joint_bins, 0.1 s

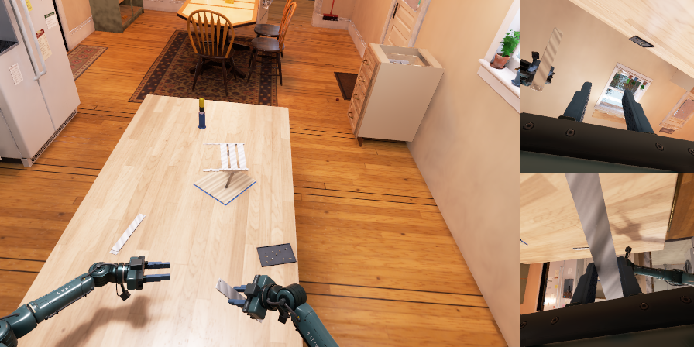R joints 98 44 -84 95 -57 56 -48, 511 -52 236, 14 77 -63, -98 3 -19, 30. L joints 64 63 -73 88 -11 39 -81, 567 212 150, 45 -89 -9, 86 46 -23, 46. Torso joints 257. Base. Camera -19 -201 1180, 75 17 -64, 29 -95 9

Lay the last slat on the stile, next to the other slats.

134 132 125 131 120 136 129 46 139 131 119 122 114 126 146 107 128 128 128 128
